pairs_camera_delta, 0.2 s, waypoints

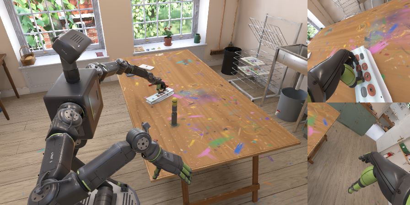R 63 268 791, 3 84 55, 100 -3 -1, 96, tips 15 -12 123, 21 106 124, 4 106 125, -13 107 122, -28 104 102. L 75 -86 1862, 20 88 44, -66 45 -60, 10, tips 18 -28 107, 18 -64 108, 7 -44 69, -10 -42 61, -21 -40 56. Base. Camera 980, -3 -84 -55

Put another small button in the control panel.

R: position x=+0 y=+0 z=+0 rotation rx=+0.1 ry=+0.0 rz=+0.0 | L: position x=+0 y=+0 z=+0 grip=+1 thumb thumb_x=+0 thumb_y=+2 thumb_z=+0 index index_x=+0 index_y=-2 index_z=+0 middle middle_x=+0 middle_y=+0 middle_z=+0 ring ring_x=+1 ring_y=+0 ring_z=+0 little little_x=+0 little_y=+0 little_z=-1 | base forward=+0 left=+0 turn_left=+0.0
